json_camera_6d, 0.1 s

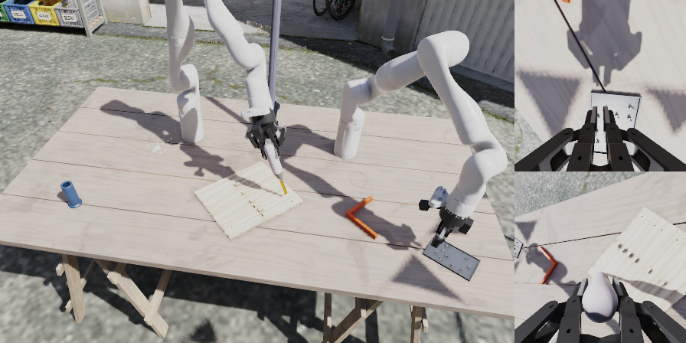R 44 -65 1243, 22 92 33, -93 9 37, 35. L 560 212 1170, -9 75 66, 61 -48 63, 8. Camera 1017, 0 -73 -68
{"right": {"position": [0.044, -0.065, 1.243], "rotation": [-0.308, 0.381, -0.872, -0.927, 0.088, 0.366], "gripper": 0.035}, "left": {"position": [0.560, 0.212, 1.170], "rotation": [-0.789, -0.455, 0.413, 0.608, -0.484, 0.629], "gripper": 0.008}}

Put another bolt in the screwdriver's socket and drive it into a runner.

{"right": {"position": [0.045, -0.066, 1.243], "rotation": [-0.309, 0.381, -0.872, -0.926, 0.089, 0.367], "gripper": 0.025}, "left": {"position": [0.601, 0.234, 1.158], "rotation": [-0.751, -0.424, 0.506, 0.660, -0.492, 0.568], "gripper": 0.009}}
